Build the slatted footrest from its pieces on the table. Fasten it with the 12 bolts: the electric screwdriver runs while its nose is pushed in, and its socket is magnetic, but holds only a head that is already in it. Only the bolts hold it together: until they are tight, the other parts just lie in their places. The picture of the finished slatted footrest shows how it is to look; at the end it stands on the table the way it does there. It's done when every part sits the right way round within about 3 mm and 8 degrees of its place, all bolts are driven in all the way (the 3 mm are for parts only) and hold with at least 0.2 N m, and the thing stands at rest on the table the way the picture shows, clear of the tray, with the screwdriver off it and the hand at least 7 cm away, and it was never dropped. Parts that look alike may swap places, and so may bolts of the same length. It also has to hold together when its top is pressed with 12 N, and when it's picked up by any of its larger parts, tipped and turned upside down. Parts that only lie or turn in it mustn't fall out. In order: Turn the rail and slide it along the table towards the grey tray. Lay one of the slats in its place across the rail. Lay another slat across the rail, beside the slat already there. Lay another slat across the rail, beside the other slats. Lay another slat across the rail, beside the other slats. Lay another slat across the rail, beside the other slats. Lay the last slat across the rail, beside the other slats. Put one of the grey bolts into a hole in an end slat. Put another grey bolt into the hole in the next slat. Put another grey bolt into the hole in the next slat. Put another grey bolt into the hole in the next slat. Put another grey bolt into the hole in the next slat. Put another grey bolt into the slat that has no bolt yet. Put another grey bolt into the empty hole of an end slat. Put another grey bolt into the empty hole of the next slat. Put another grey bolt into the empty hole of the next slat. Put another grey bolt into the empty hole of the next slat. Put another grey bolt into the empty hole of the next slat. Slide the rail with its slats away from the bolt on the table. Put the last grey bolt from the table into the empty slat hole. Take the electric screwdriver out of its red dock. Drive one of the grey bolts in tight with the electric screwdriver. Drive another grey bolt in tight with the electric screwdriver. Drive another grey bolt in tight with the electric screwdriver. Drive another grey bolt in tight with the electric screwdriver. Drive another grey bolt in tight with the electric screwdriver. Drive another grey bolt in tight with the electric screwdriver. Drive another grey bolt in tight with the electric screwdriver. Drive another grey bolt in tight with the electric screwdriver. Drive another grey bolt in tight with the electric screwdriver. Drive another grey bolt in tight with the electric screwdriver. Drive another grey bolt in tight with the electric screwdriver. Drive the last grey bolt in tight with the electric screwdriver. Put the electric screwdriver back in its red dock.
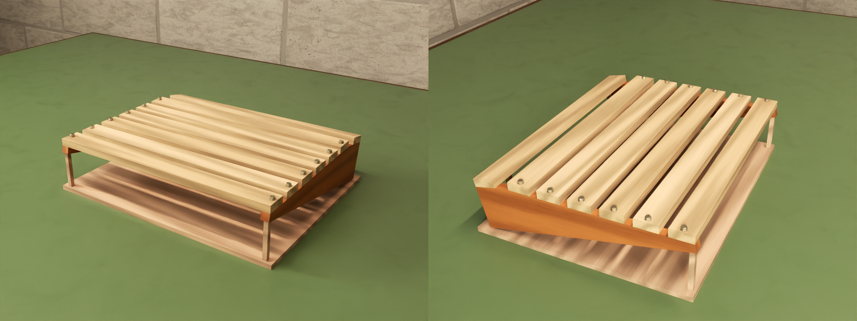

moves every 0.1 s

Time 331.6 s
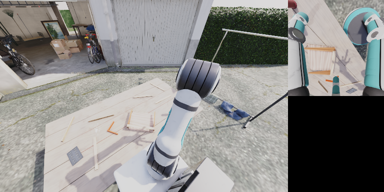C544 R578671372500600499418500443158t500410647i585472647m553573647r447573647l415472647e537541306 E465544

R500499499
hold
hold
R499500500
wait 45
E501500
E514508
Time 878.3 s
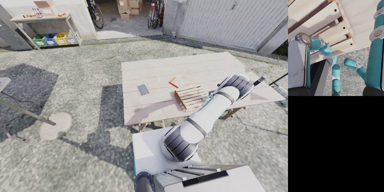C555 R667701373489599502531505405035t500474631i605466636m515520631r485521631l393466635e604589317 E489555

R507515500500508501500i508498493
R502509500i504499496
R500505499i503499497
R500502499
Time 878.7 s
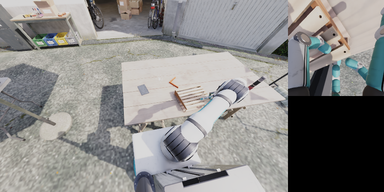C555 R669706373488599502524505403041t500471632i612464630m517523632r483523633l388463630e606595317 E489555

hold
hold
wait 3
R499499499
R499501499
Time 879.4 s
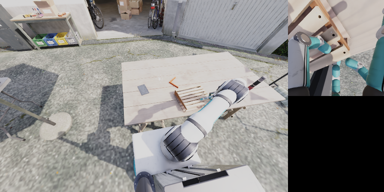C555 R670707373488599502525505403042t500471632i613464629m517523633r483523633l388463630e606595317 E489555

R499502499t500503500m498498500r502497500
Rt500507500m496495500r504495500
Rt500510500m495492500r506492500
Rt500511500m494491500r507491499
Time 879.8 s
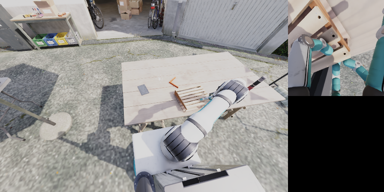C555 R669708373488599502525505403028t500477633i613464629m513518633r487518633l388463630e606596317 E489555

Rt500499500m497495500r503496500
R500500498t500500497i498500501m500500498r500499497
Rt500503495i495501505m500499496r500497495l503501503
Rt500506496i494502505m500499497l507502506
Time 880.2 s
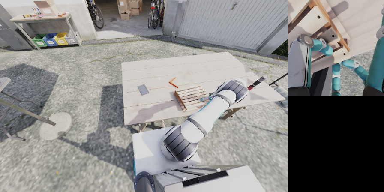C555 R670708373488599502525505403027t500477632i610464631m512517631r488517632l389464631e606596317 E489555

Rt500505497i494502505r500498498l507502506
Rt500506498i494502505m499498500r501496499l507502506
Ri494502505l506502505
Ri494502504m499498499l506502505
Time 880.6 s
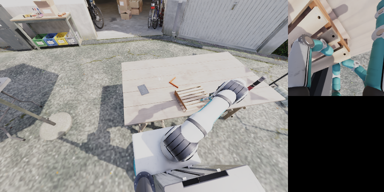C555 R670708373488599502525505403026t500478633i603467637m511516632r488517632l397466638e606596317 E489555

Rt500505497i494502504
R500497499i493502504m500497498
R500496499i493502504
R500495499i493502504r500495497
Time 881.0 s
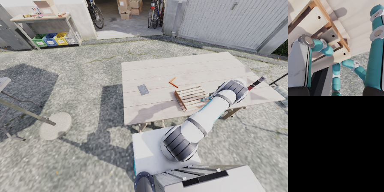C555 R670708373488599502525505403026t500478633i595469642m512517632r489517633l400467640e606596317 E489555

Ri494502503
hold
R499497500i497501501
R499498500
R499499500t500505496
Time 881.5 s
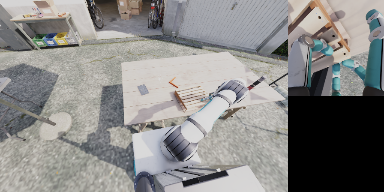C555 R670707373488599502525505403026t500478633i589471645m512517632r489517632l400467640e606596317 E489555

R498501500499500500500
R498501500498500499500t500503498m500498499r500497498
Rt500501500m500499500r500499500
R498500499t500499500m500501500r499500500
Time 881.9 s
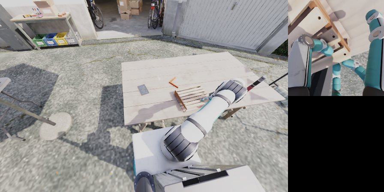C555 R670708374489599500525503403027t500478633i589471645m512517632r489518632l400467640e606597318 E489555

Rt500498500m501501500r499500500
Rt500498500r499501500
R499500499m501501500r499501500
Rt500497501m502501500r498502500
Rt500496501
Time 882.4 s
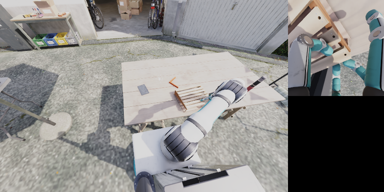C555 R670708373489599500525503403031t500476632i589471645m513519632r487519632l400467640e606597318 E489555

Rm501501500r499501500
R499497500t500496502
R499496501t500496502
R498496503
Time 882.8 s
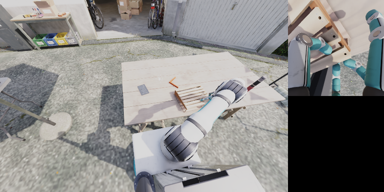C555 R669707374489599500525503403034t500473633i589471645m514520632r486520632l400467640e606596318 E489555

R498497503t500499501i507498497l496499497
Rt500502500i509497495l495499496
R499499499r499500500
R500499495
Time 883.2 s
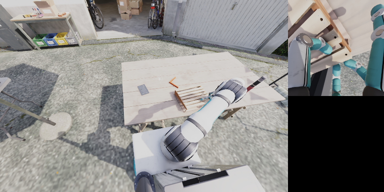C555 R669707374489599500525503403035t500474633i597468641m514521633r486521633l396466637e605597318 E489555

R501499492l499499499
Ri503499498l498499499
R500498498t500499500i507498495m502501500r499501500l495498496
R499496501t500499499l496499497
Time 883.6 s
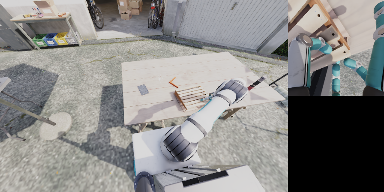C555 R670707373489599500525503403035t500474633i600467639m514520632r486521633l394465635e606596318 E489555

R499494502t500498499i506498496m502502500r498502500l497499497
R499492501t500495500i505498497m503504501r497504500l497499497
R497488499500498500500t500496500i505498496m502504500l497499497
R492482498500493499500i505498495l497499497
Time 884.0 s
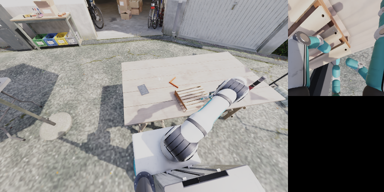C555 R669703373489599500527503404044t500469633i608465633m518524633r483525633l389464631e605594317 E489555

R485476498501487498500i505499496r499501500l498499498
R476472498501479496500i504499497
R469470498501472495500l499500499
R466470497501470495500
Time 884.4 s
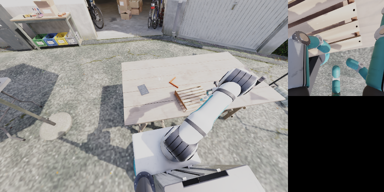C555 R659692373496600499557502418046t500469633i613463629m518525632r482525633l388463629e598578316 E489555

R469473497501473496500
R477480497501480497500
R486488498500487498500
R495494498500494500500
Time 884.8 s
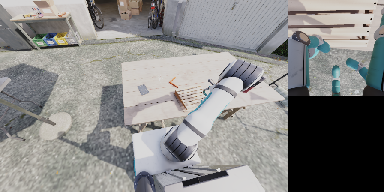C555 R651685372500600499576500435046t500469633i613464629m518525632r482525633l388464629e590565314 E489555

R498498499
hold
hold
hold
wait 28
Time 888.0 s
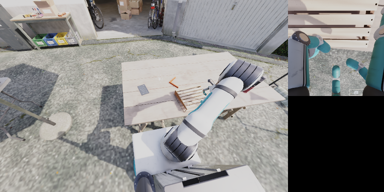C555 R650685372499600499577500436046t500469633i613464629m518525632r482525633l388464629e590565314 E489555

R502501499500503500500t500501500m499499500r501498500
R509507499500509501500t500501500r501498499
R518516500500517503500t500502499i498501502m498497499r502497498l503501503
R528525500500526505500t500504497i494502505m497496498r503496497l505502505
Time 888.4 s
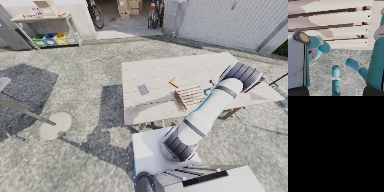C555 R653687372498600499571501430043t500470633i613464629m517524632r483524632l388464629e593570315 E489555

R534530500500531506500i493502506l506502505
R534531500500531505500t500503498i494502505l506502505
R527528501500526504500t500498502i505498496m502502501r498503502l496498496
R516521500500516502500m502503502
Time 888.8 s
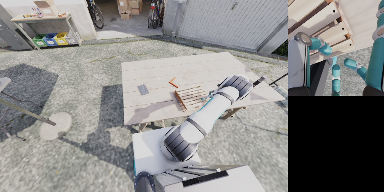C555 R668702373489599501531505405036t500473630i607465635m515521631r485521630l393465634e604590317 E489555

R507515500500507501500
R502508499r499501501
R500505499
hold
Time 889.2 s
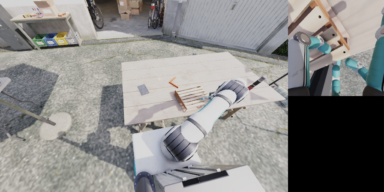C555 R670707373488599502525505403042t500471632i612463630m517523632r483523632l388463629e606596317 E489555

hold
hold
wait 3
R500500499
R499502498
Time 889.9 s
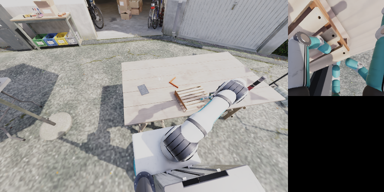C555 R670707373488599502525505403042t500471632i612463630m517523632r483523632l388463629e606596317 E489555

R499503498t500504500m499497500r502498500
Rt500507500m497495500r504495500
Rt500510500m495492500r506492500
Rt500511500m493491500r506491500
